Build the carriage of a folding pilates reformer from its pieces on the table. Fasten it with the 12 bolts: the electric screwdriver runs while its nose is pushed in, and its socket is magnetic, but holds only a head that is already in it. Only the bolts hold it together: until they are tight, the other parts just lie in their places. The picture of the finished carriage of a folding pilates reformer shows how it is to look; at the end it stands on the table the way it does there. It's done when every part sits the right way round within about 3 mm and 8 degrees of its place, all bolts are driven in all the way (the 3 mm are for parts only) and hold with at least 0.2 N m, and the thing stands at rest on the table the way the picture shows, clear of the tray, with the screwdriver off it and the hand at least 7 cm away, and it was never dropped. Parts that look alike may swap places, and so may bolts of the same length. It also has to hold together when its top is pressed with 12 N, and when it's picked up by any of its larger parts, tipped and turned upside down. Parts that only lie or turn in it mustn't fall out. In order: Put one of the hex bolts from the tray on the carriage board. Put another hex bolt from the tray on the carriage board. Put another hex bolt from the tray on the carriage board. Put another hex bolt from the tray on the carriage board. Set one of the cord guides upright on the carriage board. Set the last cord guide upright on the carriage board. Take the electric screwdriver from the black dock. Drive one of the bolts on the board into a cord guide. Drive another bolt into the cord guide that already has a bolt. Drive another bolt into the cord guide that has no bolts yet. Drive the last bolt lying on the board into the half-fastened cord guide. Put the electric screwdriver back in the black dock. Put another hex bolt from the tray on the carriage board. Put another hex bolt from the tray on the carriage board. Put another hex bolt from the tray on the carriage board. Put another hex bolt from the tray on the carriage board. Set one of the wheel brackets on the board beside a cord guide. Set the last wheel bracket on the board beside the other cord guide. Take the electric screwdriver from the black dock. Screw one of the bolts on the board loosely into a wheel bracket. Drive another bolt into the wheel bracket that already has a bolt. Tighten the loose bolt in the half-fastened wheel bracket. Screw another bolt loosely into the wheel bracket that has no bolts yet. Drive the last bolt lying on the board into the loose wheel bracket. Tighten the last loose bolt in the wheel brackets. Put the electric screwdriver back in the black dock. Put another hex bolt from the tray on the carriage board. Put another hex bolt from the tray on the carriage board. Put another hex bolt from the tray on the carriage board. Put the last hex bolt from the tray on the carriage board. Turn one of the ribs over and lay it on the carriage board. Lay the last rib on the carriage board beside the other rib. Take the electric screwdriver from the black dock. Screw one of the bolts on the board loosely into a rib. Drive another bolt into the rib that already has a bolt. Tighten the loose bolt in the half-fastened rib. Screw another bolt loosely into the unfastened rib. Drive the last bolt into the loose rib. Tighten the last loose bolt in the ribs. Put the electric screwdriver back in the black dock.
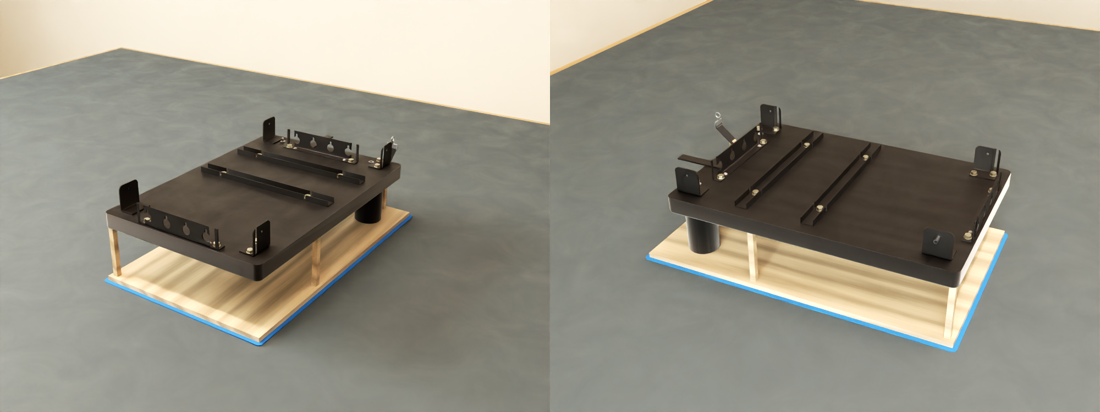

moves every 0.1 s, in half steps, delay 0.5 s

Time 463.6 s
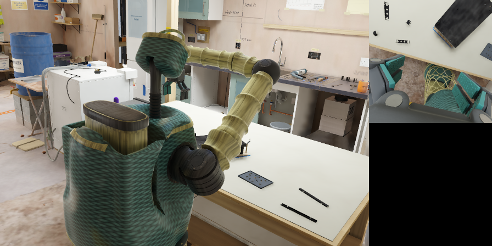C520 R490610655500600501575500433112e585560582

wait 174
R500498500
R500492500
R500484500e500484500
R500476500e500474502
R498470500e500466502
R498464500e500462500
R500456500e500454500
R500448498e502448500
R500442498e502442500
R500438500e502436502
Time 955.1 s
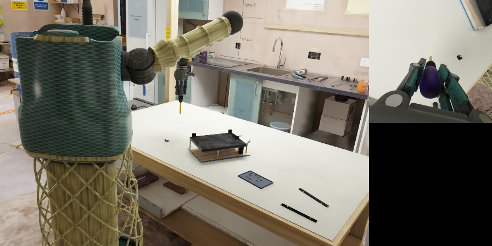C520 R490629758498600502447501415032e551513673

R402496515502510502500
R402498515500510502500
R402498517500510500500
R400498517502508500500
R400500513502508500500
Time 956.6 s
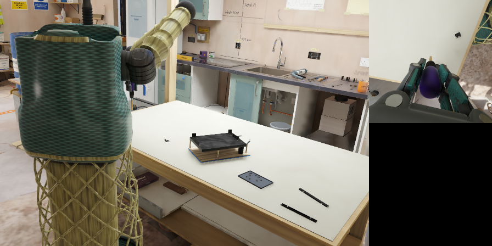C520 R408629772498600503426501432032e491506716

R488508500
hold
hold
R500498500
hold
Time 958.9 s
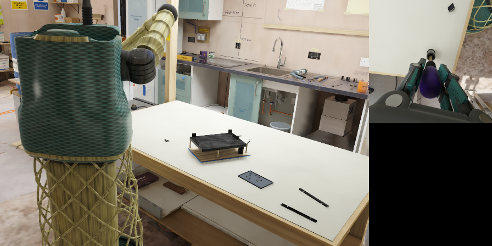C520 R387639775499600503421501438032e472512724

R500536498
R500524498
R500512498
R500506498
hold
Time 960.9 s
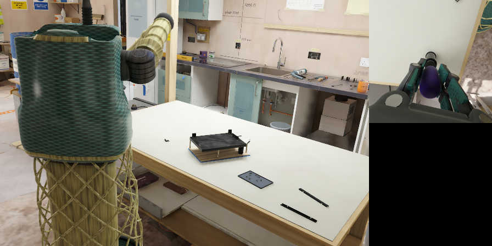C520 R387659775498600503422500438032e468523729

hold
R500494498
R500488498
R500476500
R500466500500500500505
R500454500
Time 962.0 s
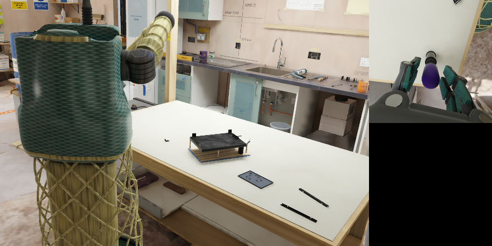C520 R387652775498600503422500438055e470519727

R500490500500500500503
R500496500500500500494
hold
hold
hold
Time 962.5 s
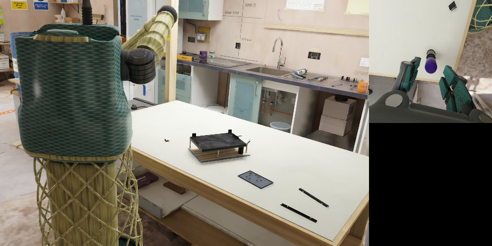C520 R387640775498600503422500438059e473512724

hold
hold
hold
hold
hold
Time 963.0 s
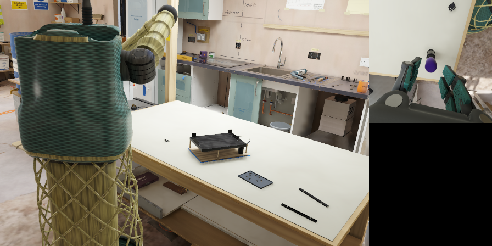C520 R387639775498600503422500438053e473512724

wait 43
R498496500
R498492500
R500488500
R500486500
R500486500
R500488498
R500492498
hold
hold
R498500500
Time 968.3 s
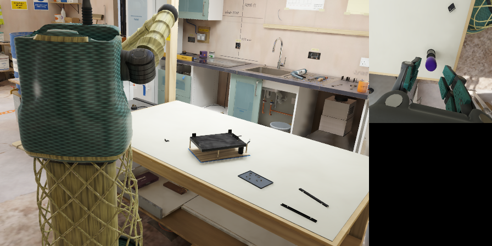C520 R387637775498600503422500438053e474510723

hold
hold
hold
B500500499
R506500500 B500500493
R522500500500504500500 B500500482
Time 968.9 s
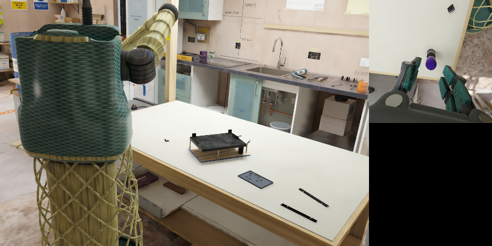C520 R387635775498600503422500438053e474510723

R544498499500508500500e526488488 B500500470
R560498499500508500500 B500500460
R562498497500508500500 B500500450
R556498495500510500500 B500500441
R554500489500510500500 B500500434
R546500487500506500500 B500500429
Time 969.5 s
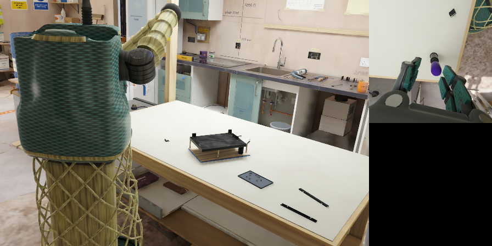C520 R401635775499600503417501445053e484509717

R536498490500506500500 B500500424
R526498490 B500500423
R516498492500502500500 B500500423
B500500426
R494500502 B500500430
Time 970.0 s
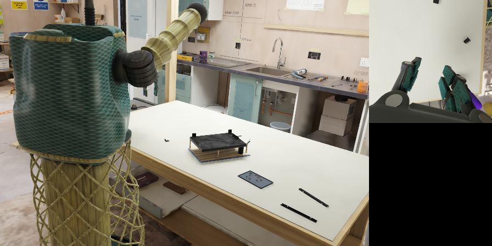C520 R458635764499600504404500473053e520507686

R484500510500498498500 B500500437
R476500518500496498500 B500500444
R468500524500494500500 B500500453
R464500530500492500500 B500500463
R458500537498492500500e475502540 B500500475
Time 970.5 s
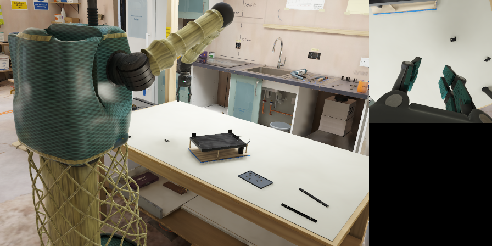C520 R508635737500600504400500503053e544507644

R453500541498492500500 B500500487
R449500545500490498500
R456500539500490498500
R470498526500494500500
R484500512
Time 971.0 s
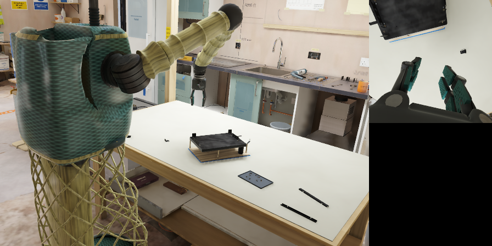C520 R523635724501600503401500513053e547508628

R494500504502498500500
hold
hold
hold
hold
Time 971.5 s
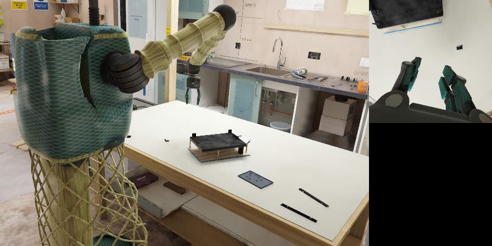C520 R514635732501600503400501508053e542509635

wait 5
R504502492
R512506480498498500496
R523512460496494500500
R535520442494492500493
R547524427492492500500
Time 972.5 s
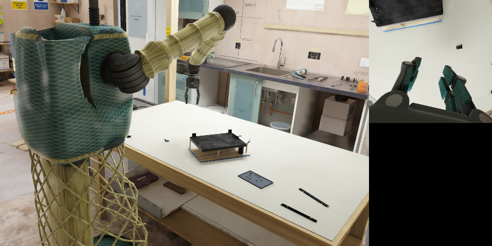C520 R514635732501600504400501507053e542509635

R551526419492490500497
R551528415490490500500
R551528415490490500495
R549528417490490500500e527502452
R551528417492490498497
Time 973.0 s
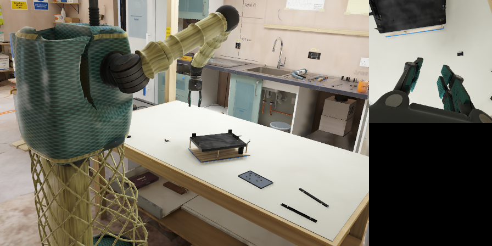C520 R520639722501600500400501502045e548510627

R551528417492490498500
R551528417490490498496
R551528417490490498500
R551528417490490498496
R551528417492490498500
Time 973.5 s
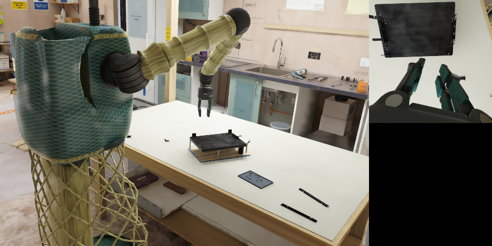C520 R534647698501600492400500493032e557511612

R549530417492490498497
R549530415490490498500
R551530413490490498497
R551528417492490498500
R551528419492490496500
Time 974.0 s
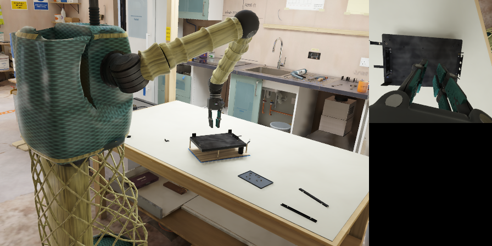C520 R548655675503599485402501483024e563514597

R551528419490490496497
R553530417490490496495
R553530417490490496500
R551528419490490496500
R551526419490490496500
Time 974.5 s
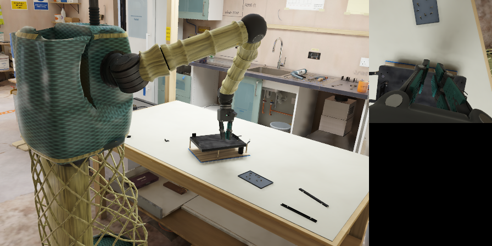C520 R562663651506597478404500473017e568517583

R553526417490490494500
R551524417490490494500
R549524419490490494500
R549526421490490494500
R549528425490490496500
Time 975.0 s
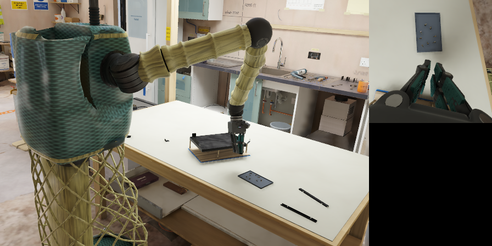C520 R577671628512595470407500464012e570521572

R539528437492492496500
R527526454494494496500
R516520474
R508512490498498498500
R500506496
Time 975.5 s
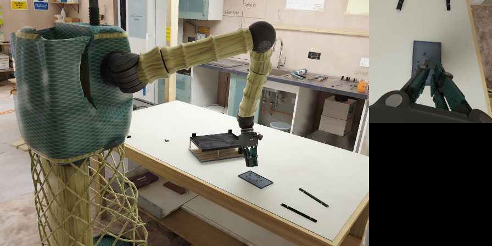C520 R591679605519591463411500455012e572524564

hold
hold
hold
hold
hold
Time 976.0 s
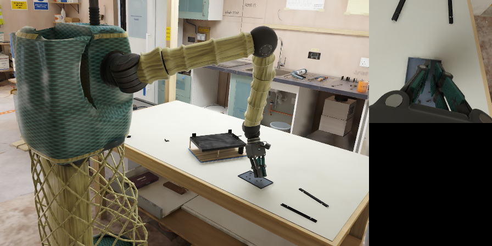C520 R596685596522589460413500452012e573527564

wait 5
R500500502498502498500
R498504504494502496500
R496508508488504494500
R494510510482506490500
R496512508482506490500
R498514508486504492500
